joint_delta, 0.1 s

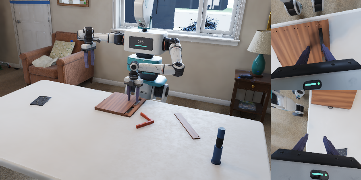R joints 97 69 -79 116 -80 105 -42, 385 -322 233, 0 1 -100, 100 0 0, 68. L joints 67 25 -80 100 -111 93 -107, 427 70 34, 0 -1 -100, -1 100 -1, 53. Torso joints 328. Base. Camera 1922 715 767, -86 -36 -37, -40 92 3

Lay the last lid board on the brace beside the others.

L506500504504507507503500
